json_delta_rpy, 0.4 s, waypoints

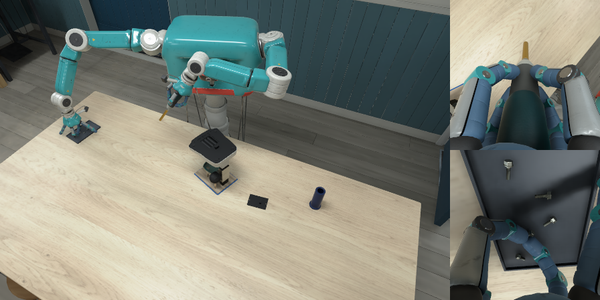R 258 -690 2, 0 0 -100, 99 17 0, 0, tips 0 -5 111, 88 0 115, 0 6 111, -89 0 114. L 346 -122 318, 1 -56 -83, -34 -78 52, 22, tips 0 17 123, 17 0 123, 0 -19 122, -19 0 122. Base. Camera 1287 197 1079, -67 -8 -74, -10 99 -1

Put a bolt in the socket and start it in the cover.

{"right": {"position": {"x": 2.1, "y": 6.8, "z": 21.4}, "rotation": {"roll": 0.5, "pitch": 0.2, "yaw": 0.1}, "thumb": {"thumb_x": 0.0, "thumb_y": 4.0, "thumb_z": -2.9}, "index": {"index_x": -1.5, "index_y": 0.0, "index_z": 0.9}, "middle": {"middle_x": 0.0, "middle_y": -7.7, "middle_z": -5.3}, "ring": {"ring_x": 1.0, "ring_y": 0.0, "ring_z": -0.1}}, "left": {"position": {"x": 0.2, "y": -0.3, "z": 0.6}, "grip": 0.06, "thumb": {"thumb_x": 2.0, "thumb_y": -23.4, "thumb_z": -14.5}, "index": {"index_x": -34.0, "index_y": 2.0, "index_z": -26.0}, "middle": {"middle_x": 7.0, "middle_y": 31.1, "middle_z": -21.0}, "ring": {"ring_x": 28.0, "ring_y": 2.0, "ring_z": -18.0}}}
